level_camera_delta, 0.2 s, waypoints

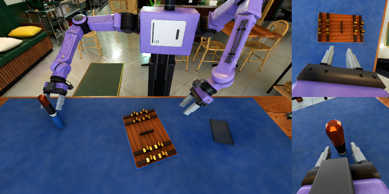R -458 497 459, -7 56 -82, -100 0 9, 66. L 196 465 433, -57 82 -10, -17 0 99, 40. Base. Camera 634, 1 68 74, 100 -2 0

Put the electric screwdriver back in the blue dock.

R502480528500500500500 L500500500500500500500 B500500500
